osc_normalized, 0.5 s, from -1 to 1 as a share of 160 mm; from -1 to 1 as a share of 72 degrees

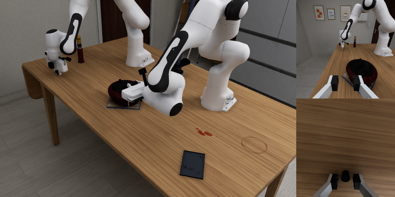R 586 -534 20, 1 0 -100, -12 99 -1, 28. L 530 205 229, 0 -100 -1, -100 0 0, 27. Camera 1236 1090 859, -57 -63 -53, -75 66 3

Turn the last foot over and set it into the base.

[0.000, 0.000, 0.000, 0.000, 0.000, 0.000, 0.55, 0.000, 0.000, 0.000, 0.000, 0.000, 0.000, 0.32]
